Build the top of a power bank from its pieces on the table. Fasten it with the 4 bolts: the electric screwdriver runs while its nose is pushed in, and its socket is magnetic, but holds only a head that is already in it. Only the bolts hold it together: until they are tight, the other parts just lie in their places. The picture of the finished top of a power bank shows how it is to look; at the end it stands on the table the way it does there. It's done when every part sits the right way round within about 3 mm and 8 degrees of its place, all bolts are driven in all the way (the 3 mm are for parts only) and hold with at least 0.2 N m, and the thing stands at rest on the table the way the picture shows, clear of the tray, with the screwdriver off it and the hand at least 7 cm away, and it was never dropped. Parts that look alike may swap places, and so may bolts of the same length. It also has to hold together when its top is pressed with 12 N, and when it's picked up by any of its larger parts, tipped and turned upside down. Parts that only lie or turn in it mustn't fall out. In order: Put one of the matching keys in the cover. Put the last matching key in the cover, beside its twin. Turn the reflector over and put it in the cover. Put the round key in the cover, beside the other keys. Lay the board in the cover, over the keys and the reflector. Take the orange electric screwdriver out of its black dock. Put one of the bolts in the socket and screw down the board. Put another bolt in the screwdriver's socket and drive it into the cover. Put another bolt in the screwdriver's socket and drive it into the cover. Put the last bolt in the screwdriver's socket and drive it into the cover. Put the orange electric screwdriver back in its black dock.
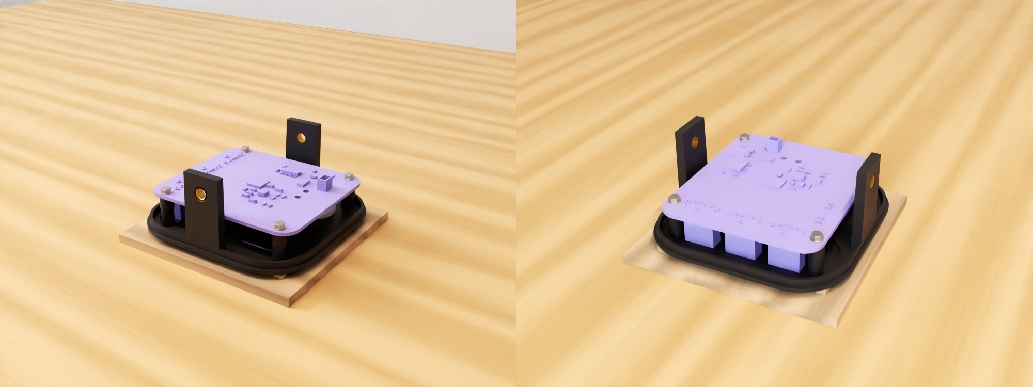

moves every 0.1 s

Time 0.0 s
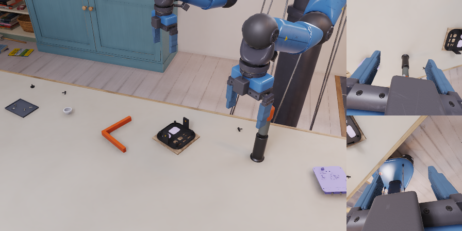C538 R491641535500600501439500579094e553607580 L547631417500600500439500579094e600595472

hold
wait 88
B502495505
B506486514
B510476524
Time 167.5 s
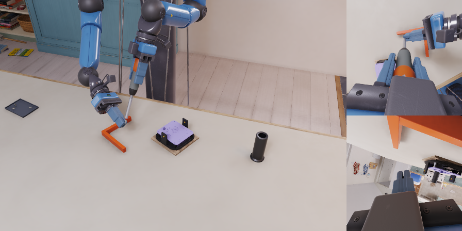C538 R456682467560542432551545573002e417615575 L468646481473589464455521587037e520618569

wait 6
R500499500
hold
L500499500
L500501499
L500502498
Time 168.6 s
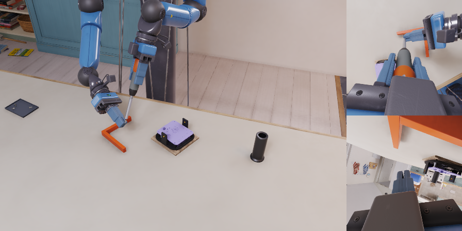C538 R456682467560543432551545573002e417615575 L468647481473589464455521587037e520618569

L499503498
L499503499498504498500
L499501500495516493500
L500500500491527489500
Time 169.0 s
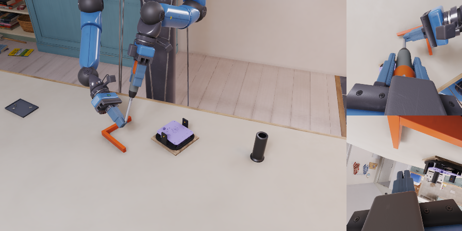C538 R456682467560543432551545573002e417615575 L467648480473589464466526590037e520618569

L500500500490532487500
L500500500491527489500
L500499500499504499500
R500500501500500500504 L500499500506479508500
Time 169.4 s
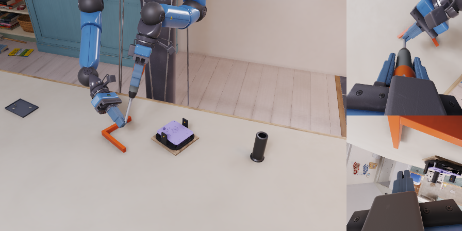C538 R456682467560543432551545573002e417615575 L467648480473589464493535593037e520618569

L500499500510466513500
L501499500511463515500
L501499500511462515500
L500499500511462515500
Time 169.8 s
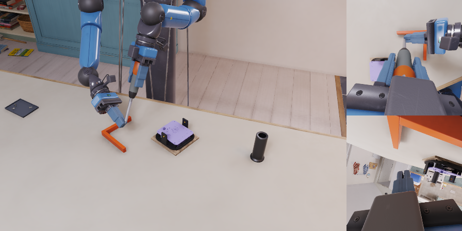C538 R456683467560543432551545573002e417615575 L467648480473589464444515581037e520618569

L500499500510466513500
L500499500508473511500
L500499500504484506500
hold
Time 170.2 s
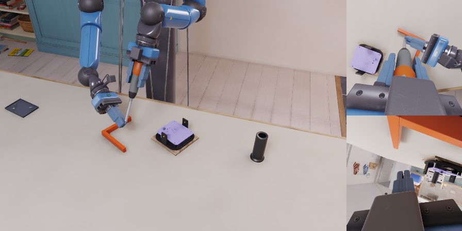C538 R456683467559543432551545573002e417615575 L467648480473590464415496553037e520618568

hold
L500499500500500500500
hold
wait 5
L500499501499502499500
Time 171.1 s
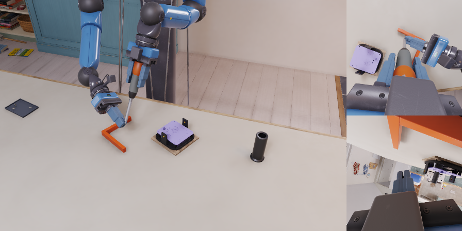C538 R456683467559543432551545573002e417615575 L467648480473590465415496553037e520618568

R500499500 L500499501497509497500
L500499501495516494500
L500498500494520492500
L500499500493523491500
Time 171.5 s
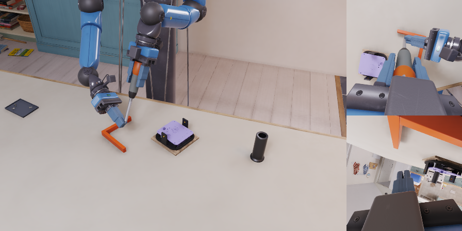C538 R456682467560543432551545573002e417615575 L467648480473589464428506570037e520618568

L500499500493524491500
L500499501493523491500
L500499501493523491500
L500499501492523490500
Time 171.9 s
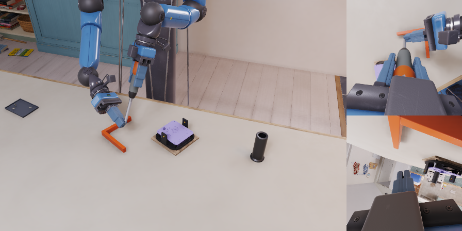C538 R456682467559543432551545573002e417615575 L467648480473589464459523588037e520618569

L500499501493523490500
L501499500493523491500
L501499500493524491500
L500499500493520492500
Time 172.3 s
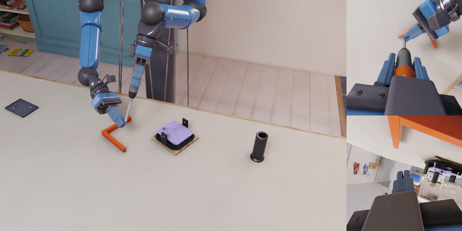C538 R456682467559543432551545573002e417615575 L467648480473589464497536593037e520618569

hold
L500499500499501499500
hold
L500499500500499500500
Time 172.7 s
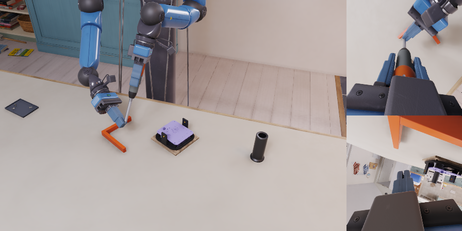C538 R456682467559543432551545573002e417615575 L467648480473589464506539592037e520618569

hold
hold
hold
hold
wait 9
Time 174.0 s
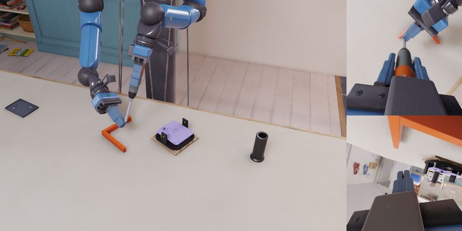C538 R456682467560543432551545573000e417615575 L467649480473589464505539592037e520618569

hold
R500499501500500500490
hold
hold
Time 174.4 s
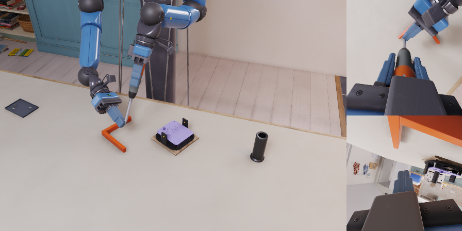C538 R456682467559543432551545573000e417615575 L467648480473589464505539592037e520618569

hold
hold
hold
L501499501499500500500
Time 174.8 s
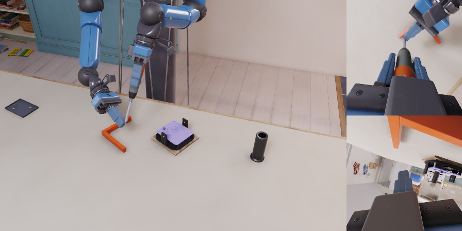C538 R456682467559543432551545573000e417615575 L467648480474589463505539592037e520618569

R500500500
L500499501
hold
hold
hold
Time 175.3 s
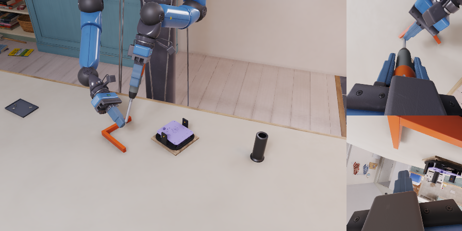C538 R456682467560543432551545573000e417615575 L467649480474589463505540592037e520618569

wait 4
R500500500500500500518
hold
hold
hold
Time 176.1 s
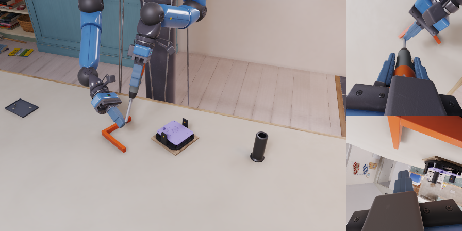C538 R456683467560543432551545573000e417615575 L467649480474589463505540592037e520618569

hold
hold
R499499502 L500497501
R497497504 L501495502
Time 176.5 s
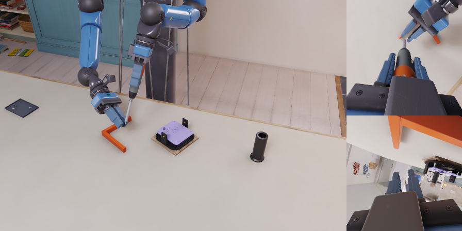C538 R456682467560543432551545573018e417615575 L467649480473589464505539592037e520618569

R498496508499498502500 L504492502500502499500
R503495513496493506500 L510490502501505496500
R513497517492487513494 L516493499502512491500
R527501518488480522500 L522498493503520485500
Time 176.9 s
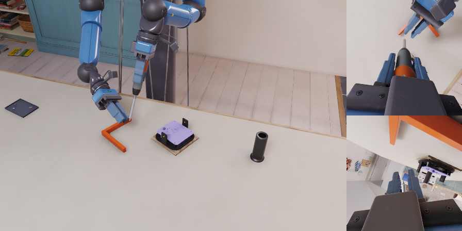C538 R458681473562545436538554575018e417616581 L471645481476592468517537592037e519618567

R536504517485475527493 L527502489504527482500
R538505516483473530497 L529504487506531481500
R536504514481472531496 L527506488508531483500
R534503512480472530500 L521508489510526486500
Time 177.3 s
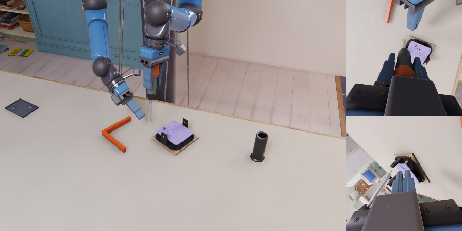C538 R474683479562558448479576561004e420616582 L483648475491598484562518576037e515617555

R532501508479472529497 L513510491509517490500
R530499505479472529500 L505513492508509494500
R528496501478472529500 L500513494506504497500
R527495497477473529500 L499510495504501499500
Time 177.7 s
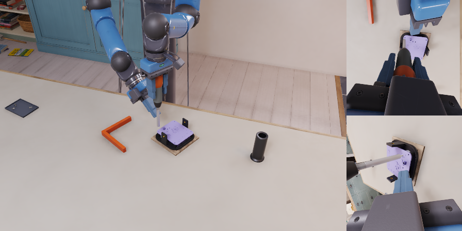C538 R487683481555569452428568516000e424615579 L487654472500600497576502565037e512616546

R526496495478475526500 L499505497502500499500
R522498494481479522500
R515504496486485516500 L500499500
R508511498492492509500
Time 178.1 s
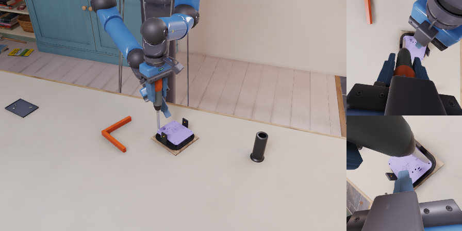C538 R496683479547571448412541476000e430613574 L486655471501600499576500565037e511615545

R504514499497497503500
R501513500499499501500
R500508500
hold
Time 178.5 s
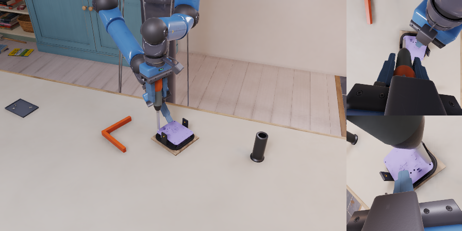C538 R497688478546571447411535470000e432612572 L486655471501600499576500565037e511615545

hold
hold
hold
hold
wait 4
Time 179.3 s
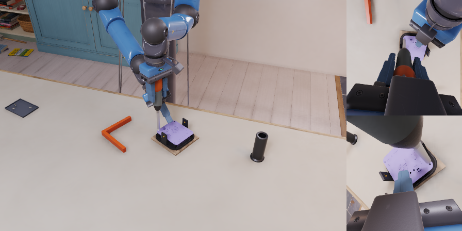C538 R497689479546571447411535470000e432612571 L486655471501600499576500565037e511615545

hold
hold
hold
L499500501
L499502502
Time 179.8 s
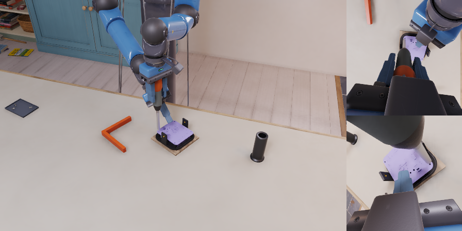C538 R497689479546571447411535470000e432612571 L486656471501600499576500565037e511615545

L500502502
L500502502
L500502501
L500502501
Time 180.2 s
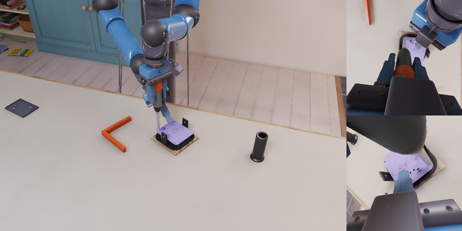C538 R497689479546571447411535470000e432612571 L486657471501600499576500565037e511615546

L500501500
hold
L500500499
L500501500
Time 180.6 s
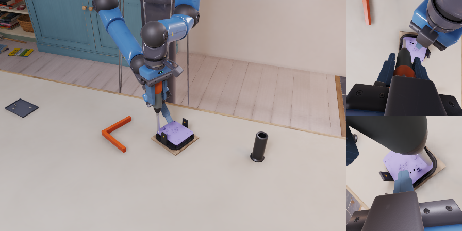C538 R497689479546571447411535470000e432612571 L486658471501600499576500565037e511615545

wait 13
L500499501
hold
L500500500
hold
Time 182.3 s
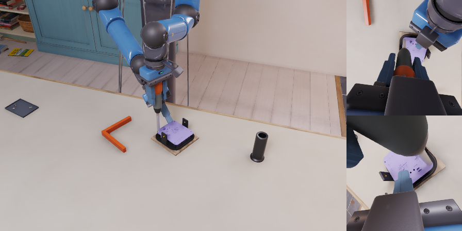C538 R497689479546571447411535470000e432612571 L486659471501600499576500565037e511615546

L500499499
hold
L500499499
L500499499
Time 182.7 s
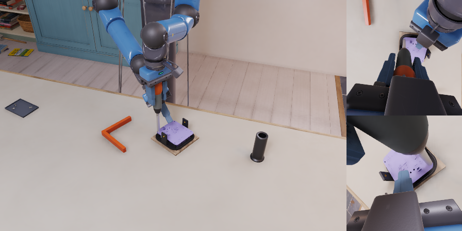C538 R497689479546571447411535470000e432612571 L486659471501600500576500565037e511615545

L499499499
hold
L499500500
L500500501
